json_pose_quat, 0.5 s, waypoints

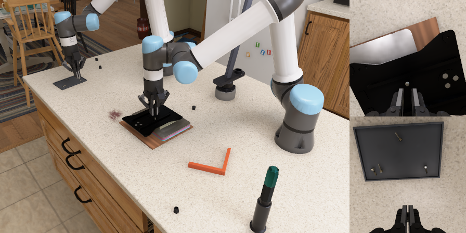R 518 -548 78, -1 13 -99, -100 -5 0, 2. L 433 -10 96, 0 -1 -100, 96 -30 0, 12. Camera 1036 817 761, -54 -62 -57, -76 65 1
{"right": {"position": [0.518, -0.548, 0.078], "rotation": [0.045, -0.723, 0.688, 0.049], "gripper": 0.002}, "left": {"position": [0.433, -0.010, 0.096], "rotation": [0.004, 0.805, 0.593, -0.003], "gripper": 0.012}}

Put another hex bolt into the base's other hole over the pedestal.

{"right": {"position": [0.533, -0.427, 0.086], "rotation": [0.125, -0.742, 0.640, 0.154], "gripper": 0.000}, "left": {"position": [0.446, 0.000, 0.135], "rotation": [0.002, 0.882, 0.472, -0.003]}}
